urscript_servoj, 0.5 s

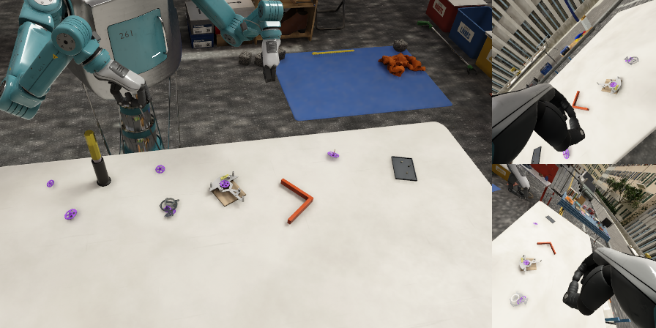R joints 61 43 -22 110 69 -101 8, 483 -246 1199, 0 0 -100, 82 57 0, 0, tips 18 38 101, 20 51 100, 6 44 71. L joints 31 27 -4 112 47 -97 -12, 481 253 1051, 0 0 -100, -82 58 0, 0, tips 18 -38 101, 20 -51 100, 6 -43 70. Torso joints 397. Base. Camera 1258 -635 1876, -48 50 -72, 69 72 4
servoj([1.0610, 0.7471, -0.3890, 1.9112, 1.2038, -1.7550, 0.1321]) # right
rq_move(255) # right
set_thumb([0.018, 0.038, 0.101]) # right
set_index([0.020, 0.051, 0.100]) # right
set_middle([0.006, 0.044, 0.071]) # right
servoj([0.5384, 0.4777, -0.0703, 1.9488, 0.8262, -1.6957, -0.2117]) # left
rq_move(255) # left
set_thumb([0.018, -0.038, 0.101]) # left
set_index([0.020, -0.051, 0.100]) # left
set_middle([0.006, -0.043, 0.070]) # left
set_torso([0.397])
set_base([0.000, 0.000, 0.0000])

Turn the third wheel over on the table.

servoj([1.0565, 0.7466, -0.3887, 1.9113, 1.1997, -1.7519, 0.1309]) # right
rq_move(228) # right
set_thumb([0.018, 0.029, 0.107]) # right
set_index([0.018, 0.065, 0.108]) # right
set_middle([0.006, 0.043, 0.074]) # right
servoj([0.5354, 0.4758, -0.0733, 1.9440, 0.8217, -1.6890, -0.2139]) # left
rq_move(232) # left
set_thumb([0.018, -0.030, 0.106]) # left
set_index([0.018, -0.064, 0.107]) # left
set_middle([0.006, -0.043, 0.074]) # left
